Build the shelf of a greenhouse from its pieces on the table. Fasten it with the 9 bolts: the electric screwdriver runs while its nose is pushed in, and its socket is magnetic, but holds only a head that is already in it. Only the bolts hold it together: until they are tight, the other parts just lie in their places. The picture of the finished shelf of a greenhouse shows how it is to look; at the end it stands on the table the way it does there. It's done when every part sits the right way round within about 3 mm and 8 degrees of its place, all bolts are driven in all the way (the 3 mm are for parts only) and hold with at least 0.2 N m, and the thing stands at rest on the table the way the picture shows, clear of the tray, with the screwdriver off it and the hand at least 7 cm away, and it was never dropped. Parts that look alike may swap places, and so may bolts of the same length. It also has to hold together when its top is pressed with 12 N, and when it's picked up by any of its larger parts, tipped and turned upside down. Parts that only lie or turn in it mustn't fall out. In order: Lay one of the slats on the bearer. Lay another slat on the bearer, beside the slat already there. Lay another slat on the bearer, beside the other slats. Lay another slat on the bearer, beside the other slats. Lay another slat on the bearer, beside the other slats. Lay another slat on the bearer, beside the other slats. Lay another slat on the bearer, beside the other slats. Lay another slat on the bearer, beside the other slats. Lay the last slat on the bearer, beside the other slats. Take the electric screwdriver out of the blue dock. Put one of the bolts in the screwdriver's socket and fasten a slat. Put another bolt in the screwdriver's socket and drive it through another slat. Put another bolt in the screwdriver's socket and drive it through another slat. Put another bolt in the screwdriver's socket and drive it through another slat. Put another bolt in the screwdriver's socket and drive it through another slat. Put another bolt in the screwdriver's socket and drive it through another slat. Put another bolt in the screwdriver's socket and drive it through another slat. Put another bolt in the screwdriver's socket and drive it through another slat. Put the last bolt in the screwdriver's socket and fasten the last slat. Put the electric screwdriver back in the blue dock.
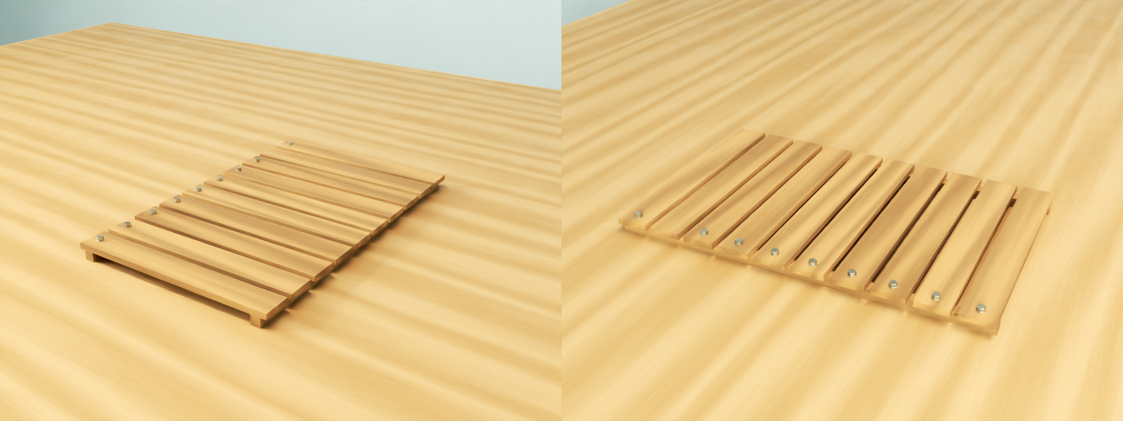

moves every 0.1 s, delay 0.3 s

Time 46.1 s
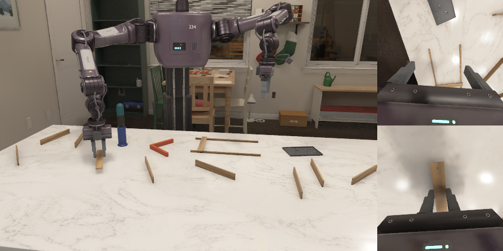C517 R408621535500600499596501530026e382508590 L585565575500600500464500407110e614476641

R549496519498462503500
R550497517498461502500
R551498518497460501500
R551498518497460501500
R551498518496461501500e524501481
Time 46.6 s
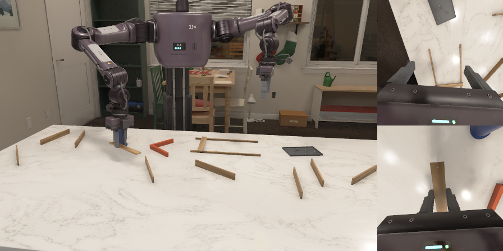C517 R428614543496600496567506574026e384505587 L585565576500600500464500407110e614476641

R551499517496461500500
R551499518497461499500
R552499520497461498500e528502482
R552498521496461498500
R551499521497460498500
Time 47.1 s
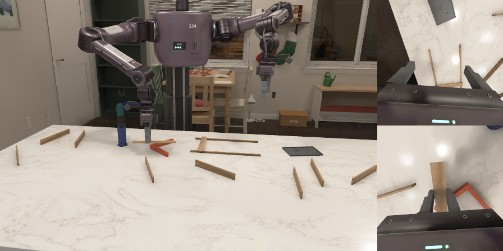C517 R456613553500599488497512599026e396506578 L585565576500600500464500407110e614475641

R551499521498460497500
R550501521498461497500e536500487
R548503520498463497500
R543505518498467497500
R532507515499475497500
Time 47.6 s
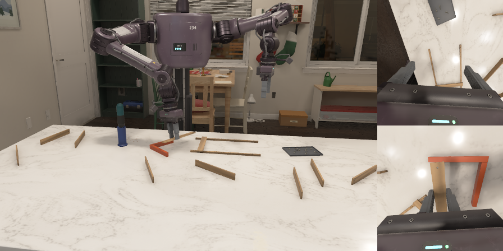C517 R484613564513598487430518569026e412507570 L585565576500600500464500407110e614477641

R518508510500485498500
R507507505500493498500
R501505502
hold
R499500500500500500500
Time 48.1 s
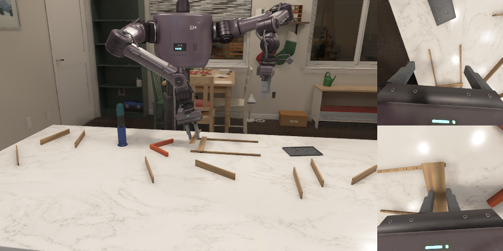C517 R507617574523597496404524516026e428509566 L586565576499600500464500407110e614477641

hold
hold
hold
R499500501
hold
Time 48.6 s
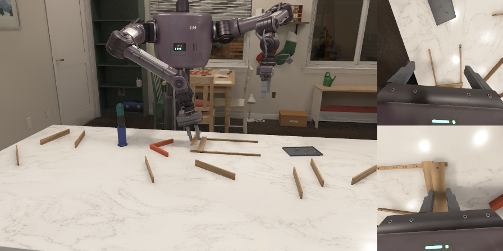C517 R508618574524597497404525514026e428510566 L585565576500600500464500407110e614477641

hold
R499499501
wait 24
R499501501
R499506501
R499509500
R499509500
R499507500
R498505501e505500500
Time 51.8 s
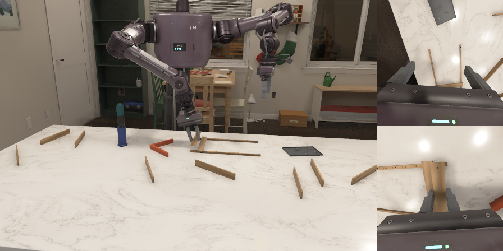C517 R508620574524597497404524514026e429511567 L585565576499600500464500407110e614477641

R498503501
R499502500
R499502501
R499501501
R499501500
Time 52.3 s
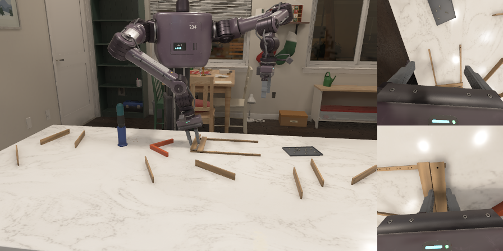C517 R508623574524597497404525514026e430512567 L585565576500600500464500407110e614476641

hold
hold
hold
R500500501
hold
hold
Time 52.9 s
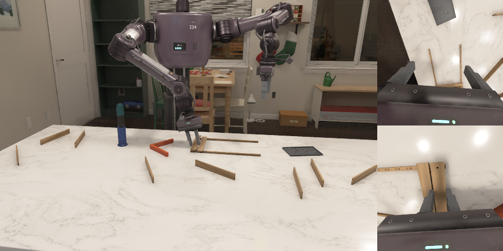C517 R508624574524597497404525514026e430513567 L585565576500600500464500407110e614476641

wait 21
R498500500
hold
hold
R498500501
hold
hold
hold
hold
hold
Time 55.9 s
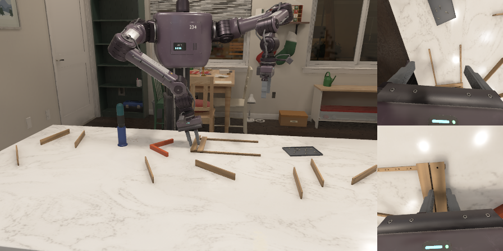C517 R507625574524597497404525514026e430513567 L585565576499600500464500407110e614476641

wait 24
R499500501500499500514
R499500501500499500504
hold
hold
R499499501500500500495
R499495501
R500489501500500500506
R500478500500500501500
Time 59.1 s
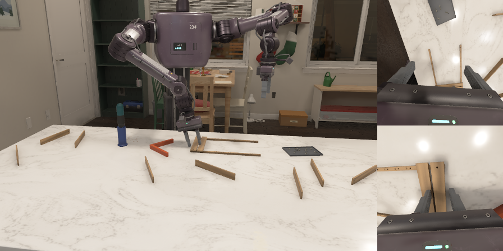C517 R507625574524597497404524513037e430513567 L585565576499600500464500407110e614476641

R501469500501500503500
R503462502502501510500
R505460504502501515500
R505466503502500515500
R503476502502500512505
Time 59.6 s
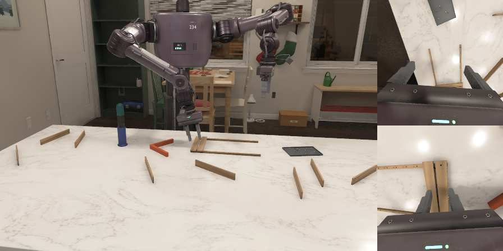C517 R508616574522598497403522513036e430508566 L585565576500600500464500407110e614476641

R500487501501500507500
hold
R498499500
R499499501500500500497
hold
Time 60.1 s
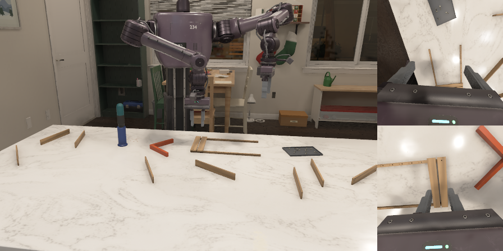C517 R510601575500600500401500514040e444499565 L586565576499600500464500407110e614476641

hold
hold
hold
hold
hold
